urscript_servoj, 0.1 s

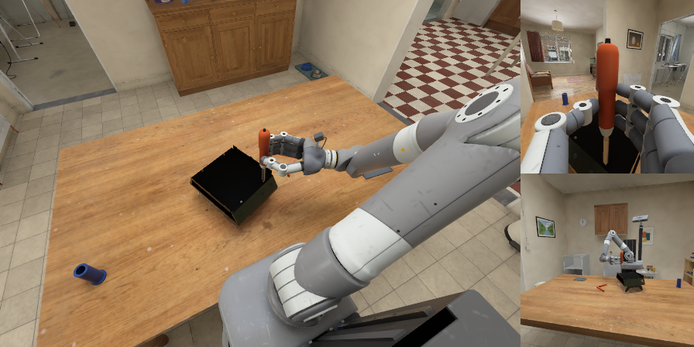R joints 95 36 43 130 25 100 -89, 415 -92 284, 49 87 4, 87 -49 -3, 22, tips 0 -24 176, 30 21 178, 0 21 178, -30 22 178. Torso joints 674. Base. Camera 8 124 776, 56 -26 -79, -42 -91 0
servoj([1.6605, 0.6255, 0.7462, 2.2765, 0.4306, 1.7500, -1.5508])
rq_move(218)
set_thumb([0.000, -0.024, 0.176])
set_index([0.030, 0.021, 0.178])
set_middle([0.000, 0.021, 0.178])
set_ring([-0.030, 0.022, 0.178])
set_torso([0.674])
set_base([0.000, 0.000, 0.0000])

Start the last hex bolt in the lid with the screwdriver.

servoj([1.6611, 0.6243, 0.7471, 2.2779, 0.4314, 1.7507, -1.5516])
rq_move(243)
set_thumb([0.000, -0.001, 0.166])
set_index([0.030, 0.008, 0.173])
set_middle([0.000, 0.008, 0.173])
set_ring([-0.030, 0.010, 0.173])
set_base([0.000, 0.000, 0.0003])
